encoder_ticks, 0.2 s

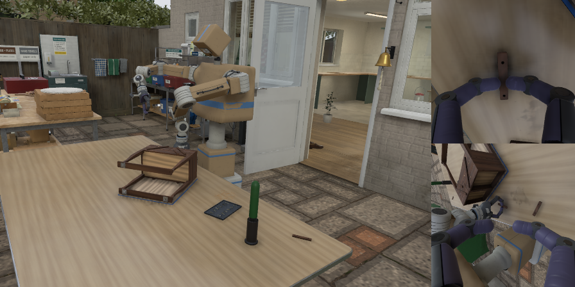R joints 100 57 -102 109 -45 29 -117, 382 -176 282, 0 71 -71, 0 -71 -71, 23, tips 0 -20 130, 0 20 131. L joints 80 -2 -124 99 -57 -15 8, 264 84 14, 0 0 -100, 100 -3 0, 6, tips 0 12 129, 0 -11 129. Torso joints 543. Base. Camera 880 1717 654, -43 -86 -28, -90 44 4
3191,2702,887,3293,1531,2373,721,23,0,-20,130,0,20,131,2963,2028,632,3171,1395,1872,2136,6,0,12,129,0,-11,129,543,0,0,2048

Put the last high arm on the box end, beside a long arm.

3191,2702,887,3293,1531,2373,721,23,0,-20,130,0,19,130,3004,2037,662,3223,1362,1892,2172,0,0,5,125,0,0,124,543,0,0,2048
